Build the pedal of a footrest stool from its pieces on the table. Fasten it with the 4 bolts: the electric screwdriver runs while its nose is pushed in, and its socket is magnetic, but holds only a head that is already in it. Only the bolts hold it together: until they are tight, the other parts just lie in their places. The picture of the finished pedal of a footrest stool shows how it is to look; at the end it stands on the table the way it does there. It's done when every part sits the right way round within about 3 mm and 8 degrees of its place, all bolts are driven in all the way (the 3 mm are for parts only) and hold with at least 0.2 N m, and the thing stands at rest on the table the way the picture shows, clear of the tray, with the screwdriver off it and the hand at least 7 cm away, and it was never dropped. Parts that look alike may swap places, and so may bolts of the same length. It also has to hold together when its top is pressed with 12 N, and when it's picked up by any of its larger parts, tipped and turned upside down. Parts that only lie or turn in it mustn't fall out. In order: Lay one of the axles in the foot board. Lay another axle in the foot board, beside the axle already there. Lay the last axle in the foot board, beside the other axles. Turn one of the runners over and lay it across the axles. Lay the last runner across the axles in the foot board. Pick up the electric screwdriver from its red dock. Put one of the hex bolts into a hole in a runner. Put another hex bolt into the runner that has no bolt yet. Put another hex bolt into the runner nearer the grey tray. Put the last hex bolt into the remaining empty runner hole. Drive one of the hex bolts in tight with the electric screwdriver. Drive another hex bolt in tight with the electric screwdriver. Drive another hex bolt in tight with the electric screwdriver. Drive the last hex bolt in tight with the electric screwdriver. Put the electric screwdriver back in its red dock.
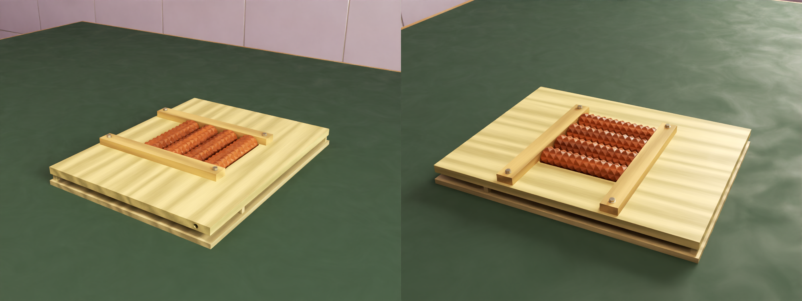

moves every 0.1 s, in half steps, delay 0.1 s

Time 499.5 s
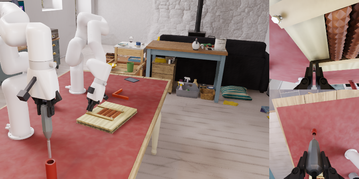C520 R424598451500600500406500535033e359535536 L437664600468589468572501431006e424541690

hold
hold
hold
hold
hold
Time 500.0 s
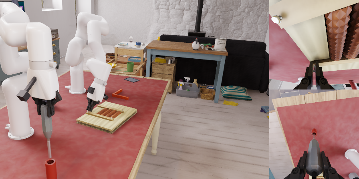C520 R424598451500600500406500535033e359535536 L437664600468589468572501431006e424541690

hold
hold
hold
hold
hold
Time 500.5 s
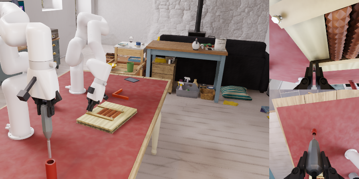C520 R424598451500600500406500535033e359535536 L437664600468589468572501431006e424541690

hold
hold
hold
hold
hold
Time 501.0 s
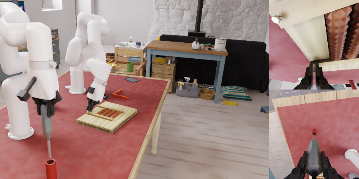C520 R424598451500600500406500535033e359535536 L437664600468589468572501431006e424541690

hold
hold
hold
hold
hold
hold
